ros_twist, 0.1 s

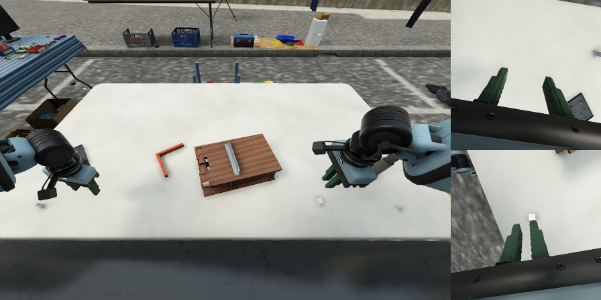R 378 -300 182, 0 -1 -100, 100 1 0, 14. L 391 467 102, -6 22 -97, 16 96 21, 56. Base. Camera 158 0 605, 62 0 -78, 0 -100 0

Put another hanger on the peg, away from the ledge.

right_twist: {linear: {x: 0.000, y: 0.000, z: 0.000}, angular: {x: 0.00, y: 0.00, z: 0.00}}
right_gripper: {position: 0.014}
left_twist: {linear: {x: -0.060, y: 0.206, z: -0.011}, angular: {x: -0.28, y: -0.18, z: 0.64}}
left_gripper: {position: 0.056}
cmd_vel: {linear: {x: 0.000, y: 0.000}, angular: {z: 0.00}}
